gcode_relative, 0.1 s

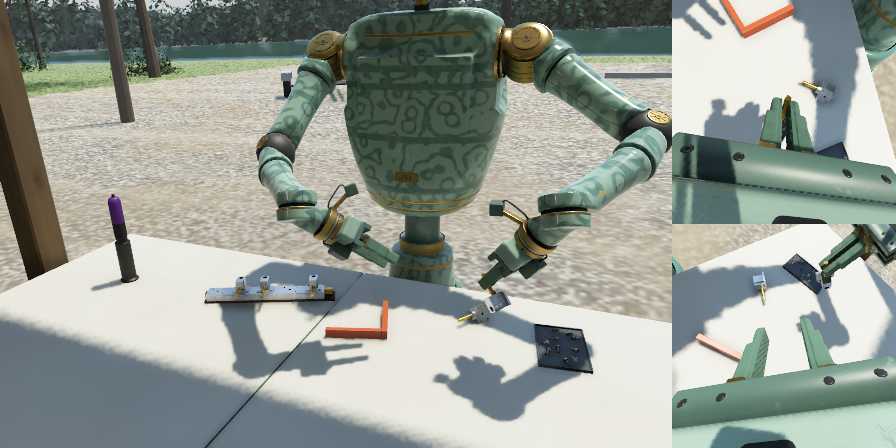R 424 48 188, -38 73 -58, 55 67 49, 38. L 388 241 157, -21 -56 -80, -92 40 -4, 7. Base. Camera 1300 366 618, -84 -41 -35, -42 91 -4

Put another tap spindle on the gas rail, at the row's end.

T1 G91 G1 X-2.5 Y6.0 Z-3.3 A0.7 B0.6 C-0.4 S38.4
T2 G91 G1 X-2.0 Y-17.7 Z3.9 A-3.2 B-1.3 C-2.0 S0.0
